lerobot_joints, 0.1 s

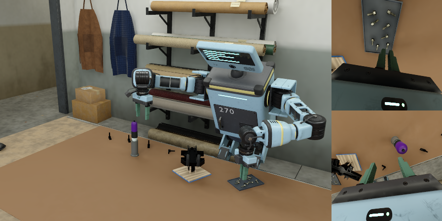R joints 128 55 -81 90 -85 105 -131, 540 -354 246, 0 0 -100, -21 -98 0, 62. L joints 112 43 -91 99 83 -85 20, 527 220 59, 0 0 -100, 59 81 0, 9. Torso joints 364. Base. Camera 1859 638 822, -80 -51 -31, -54 84 2
{"right_j1.pos": 128.3, "right_j2.pos": 54.7, "right_j3.pos": -81.3, "right_j4.pos": 90.3, "right_j5.pos": -84.9, "right_j6.pos": 105.4, "right_j7.pos": -131.4, "right_grip.pos": 56, "left_j1.pos": 112.0, "left_j2.pos": 43.1, "left_j3.pos": -90.5, "left_j4.pos": 99.2, "left_j5.pos": 83.1, "left_j6.pos": -84.8, "left_j7.pos": 20.1, "left_grip.pos": 8, "t1.pos": 364.4, "forward.pos": 0.0, "left.pos": 0.0, "turn_left.pos": 0.0}

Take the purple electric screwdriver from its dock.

{"right_j1.pos": 128.3, "right_j2.pos": 58.2, "right_j3.pos": -82.0, "right_j4.pos": 87.7, "right_j5.pos": -86.1, "right_j6.pos": 105.0, "right_j7.pos": -132.1, "right_grip.pos": 56, "left_j1.pos": 111.9, "left_j2.pos": 43.2, "left_j3.pos": -89.9, "left_j4.pos": 99.2, "left_j5.pos": 83.0, "left_j6.pos": -85.3, "left_j7.pos": 20.0, "left_grip.pos": 8, "t1.pos": 362.4, "forward.pos": -0.1, "left.pos": -0.1, "turn_left.pos": 0.0}
